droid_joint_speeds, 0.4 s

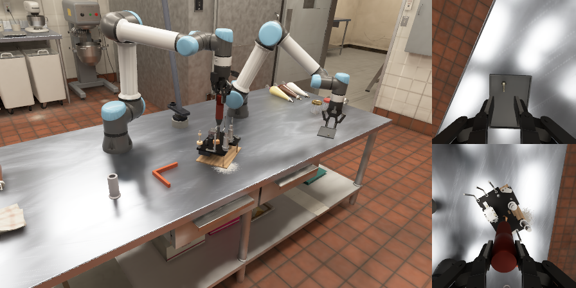R joints 32 2 93 95 90 -58, 418 -39 312, 0 -1 -100, 100 1 0, 37. L joints -37 24 104 127 90 82, 607 659 75, -1 0 -100, -88 -48 0, 34. Camera 1461 -911 775, -68 56 -46, 62 79 4

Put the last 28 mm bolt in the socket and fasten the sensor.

[0.00, 0.00, 0.01, 0.01, 0.00, 0.00, 1.00, 0.00, 0.00, 0.00, 0.00, 0.00, 0.00, 0.60]
